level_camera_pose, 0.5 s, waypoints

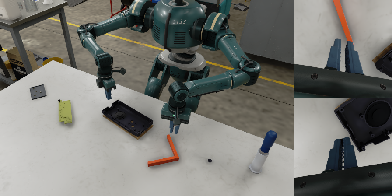R -193 769 932, 1 100 0, 52 0 -85, 5. L 114 762 700, -1 100 0, -95 0 32, 10. Base. Camera 854, 0 64 77, 100 0 0
R452692483501600500552500415005 L529691425499600500405500532010 B500500500

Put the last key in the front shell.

R478693462500600500573500432000 L557692405500600500400500508010
